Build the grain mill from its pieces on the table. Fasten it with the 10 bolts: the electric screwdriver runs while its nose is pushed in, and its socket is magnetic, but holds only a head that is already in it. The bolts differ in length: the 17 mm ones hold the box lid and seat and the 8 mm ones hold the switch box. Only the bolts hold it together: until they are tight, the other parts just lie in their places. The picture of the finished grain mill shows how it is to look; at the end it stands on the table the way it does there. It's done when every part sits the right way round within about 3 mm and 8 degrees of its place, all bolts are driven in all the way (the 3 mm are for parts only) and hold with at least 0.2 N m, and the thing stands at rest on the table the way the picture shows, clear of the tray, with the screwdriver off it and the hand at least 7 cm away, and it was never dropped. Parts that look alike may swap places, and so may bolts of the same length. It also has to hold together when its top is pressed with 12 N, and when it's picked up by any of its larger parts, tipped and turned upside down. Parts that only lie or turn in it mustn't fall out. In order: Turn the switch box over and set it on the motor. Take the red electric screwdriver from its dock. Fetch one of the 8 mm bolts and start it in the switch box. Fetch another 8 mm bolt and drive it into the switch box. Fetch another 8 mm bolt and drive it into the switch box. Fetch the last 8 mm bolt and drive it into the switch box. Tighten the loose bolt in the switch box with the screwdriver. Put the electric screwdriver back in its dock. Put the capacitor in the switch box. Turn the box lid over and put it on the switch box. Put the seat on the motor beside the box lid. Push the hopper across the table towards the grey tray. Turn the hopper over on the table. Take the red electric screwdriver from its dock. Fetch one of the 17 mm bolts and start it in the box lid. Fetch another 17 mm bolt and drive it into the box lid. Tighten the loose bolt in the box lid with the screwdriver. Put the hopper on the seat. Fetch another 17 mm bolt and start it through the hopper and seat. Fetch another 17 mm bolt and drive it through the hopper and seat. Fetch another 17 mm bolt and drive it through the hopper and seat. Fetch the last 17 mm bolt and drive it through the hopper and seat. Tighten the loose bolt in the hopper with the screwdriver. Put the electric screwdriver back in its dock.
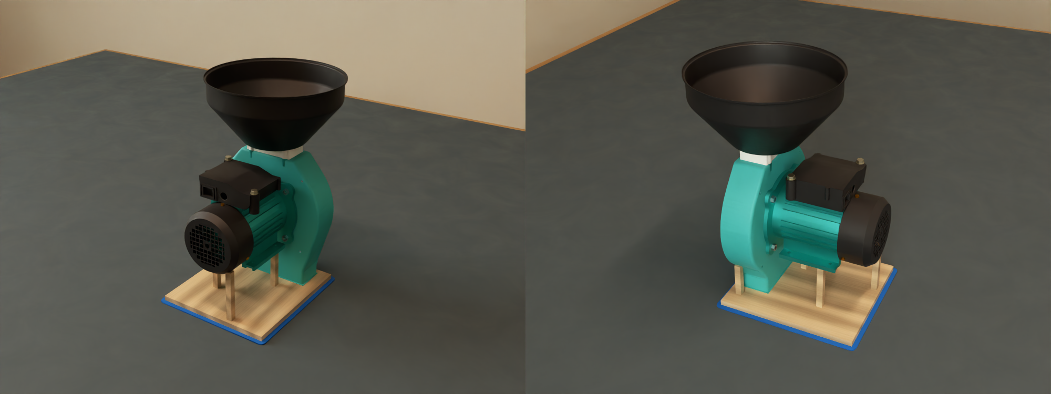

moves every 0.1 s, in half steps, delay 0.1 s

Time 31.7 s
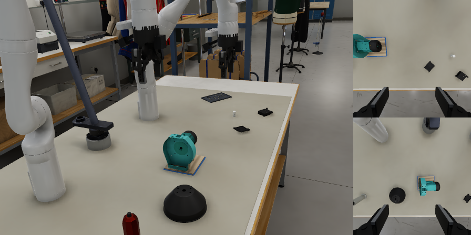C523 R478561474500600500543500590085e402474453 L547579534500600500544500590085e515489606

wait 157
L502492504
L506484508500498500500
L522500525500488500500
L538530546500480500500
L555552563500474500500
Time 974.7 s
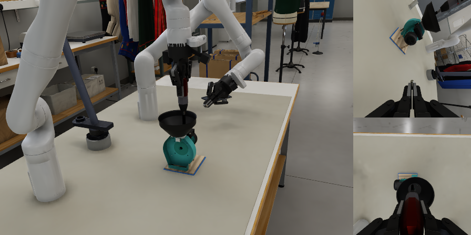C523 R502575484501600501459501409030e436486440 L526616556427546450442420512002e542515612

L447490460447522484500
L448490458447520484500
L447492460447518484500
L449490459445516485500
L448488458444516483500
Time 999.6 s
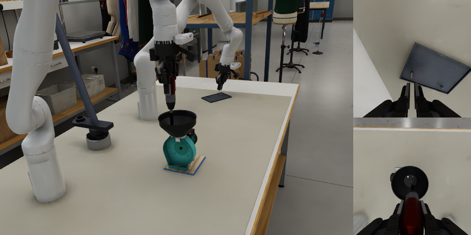C523 R492573483500600500459500409030e427482440 L557637679479597516438499421008e532506628

hold
hold
hold
hold
hold
hold
hold
hold
R498500501
R498502501
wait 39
R500502500 L502504499495500494500
R500506500 L502512499489502485500
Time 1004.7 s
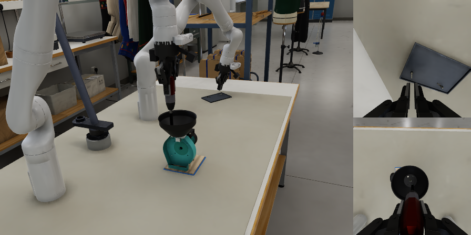C523 R491573484500600500459500409030e427482440 L557637679479597516438499421008e532506628

R500508500 L500520500484504479500
L501524497480504474500
R502502499 L503520501481504478500
L501514502488502483500
L501514497
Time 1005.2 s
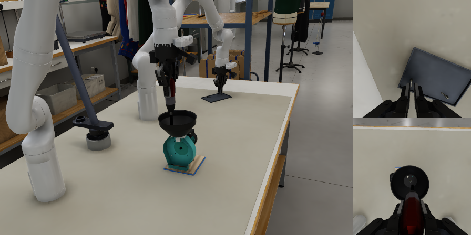C523 R491575484500600500459500409030e427482440 L557642679496600502436499423008e523503642

L500514500
L502512499
hold
hold
hold
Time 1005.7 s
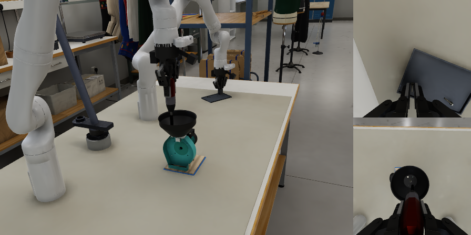C523 R491575484500600500459500409030e427482440 L557645679500600500436500423008e522504646

L500502500
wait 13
R500498500
R500496500
hold
R500496500
R501496497
R501498497
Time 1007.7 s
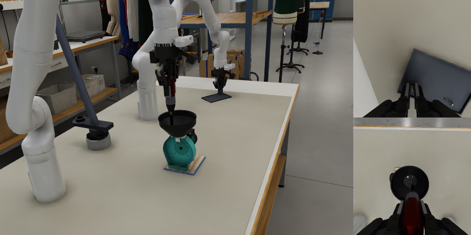C523 R491575483500600500459500409030e427482440 L557645679500600500436500423008e522504646

hold
R500502500
R501502502
hold
hold
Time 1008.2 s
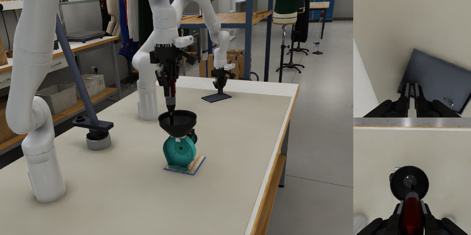C523 R492575483500600500458500409030e427482440 L557645679500600500436500423008e522504646

R500500500
hold
hold
hold
hold
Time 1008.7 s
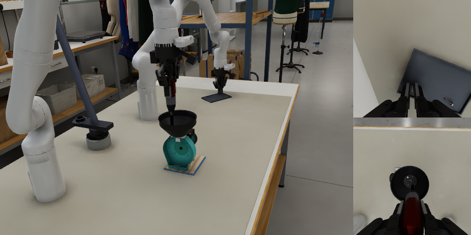C523 R492575483500600500459500409030e427482440 L557645679500600500436500423008e522504646

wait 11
R500498500
R500496500
hold
hold
R498496501
hold
R498500501
R500502500
R502502499
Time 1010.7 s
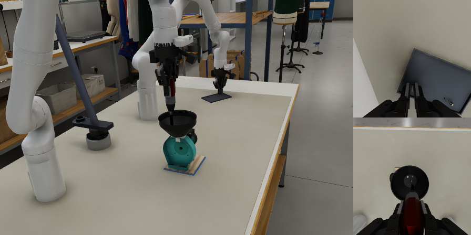C523 R491574483500600500459500409030e427482440 L557645679500600500436500423008e522504646

hold
R500500500
hold
hold
hold
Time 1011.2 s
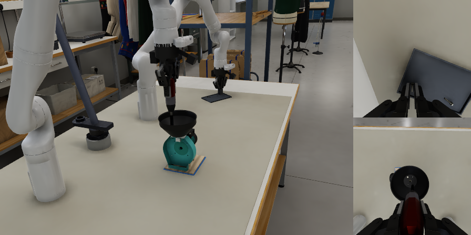C523 R491575483500600500459500409030e427482440 L557645679500600500436500423008e522504646

hold
hold
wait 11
R501498502
R501496502
hold
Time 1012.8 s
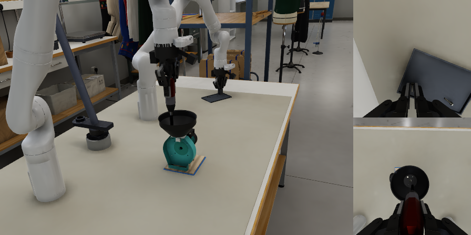C523 R491575484500600500459500409030e427482440 L557645679500600500436500423008e522504646

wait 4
R500500500
R500502500
hold
hold
hold
